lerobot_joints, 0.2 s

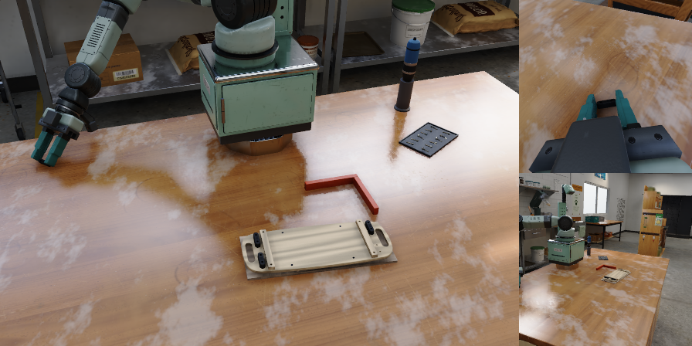R joints 152 88 50 105 -18 -3 -80, -28 -551 781, 55 -57 -62, -72 -69 0, 37. Camera 1178 -361 1541, -77 24 -59, 30 95 0
{"j1.pos": 151.6, "j2.pos": 88.4, "j3.pos": 50.2, "j4.pos": 105.5, "j5.pos": -18.1, "j6.pos": -2.6, "j7.pos": -80.4, "grip.pos": 39}

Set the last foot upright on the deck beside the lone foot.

{"j1.pos": 151.6, "j2.pos": 88.6, "j3.pos": 50.1, "j4.pos": 105.4, "j5.pos": -18.1, "j6.pos": -2.6, "j7.pos": -80.5, "grip.pos": 54}
